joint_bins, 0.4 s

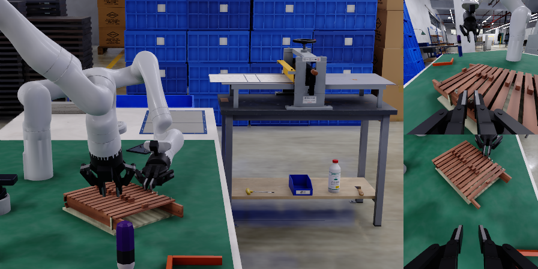R joints -63 37 -65 118 4 46 91, 389 -288 171, 0 50 -86, 100 0 0, 28. L joints -30 81 -41 98 -43 50 152, 462 56 67, -16 -97 -17, -98 17 -4, 11. Camera 585 -1731 669, 2 97 -24, 100 -2 0

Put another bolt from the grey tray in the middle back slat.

128 128 128 128 128 128 128 84 120 89 146 135 131 141 89 33
